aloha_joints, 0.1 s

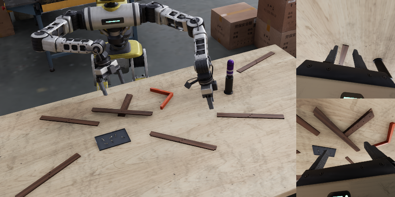R joints 96 27 -95 103 85 -71 32, 457 -22 146, 21 22 -95, -71 70 0, 110. L joints 91 43 -104 53 86 -79 -91, 575 428 76, 5 22 -97, -97 23 0, 47. Torso joints 339. Base. Camera 1942 78 1139, -81 3 -59, 9 99 -7
[1.582, 0.747, -1.821, 0.928, 1.496, -1.373, -1.595, 0.42, 1.677, 0.477, -1.659, 1.803, 1.491, -1.244, 0.563, 1.00, 0.339, 0.000, 0.000, 0.000]

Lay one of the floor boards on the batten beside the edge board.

[1.544, 0.725, -1.824, 0.799, 1.448, -1.325, -1.670, 0.42, 1.677, 0.477, -1.659, 1.803, 1.491, -1.245, 0.563, 1.00, 0.339, 0.000, 0.000, 0.000]
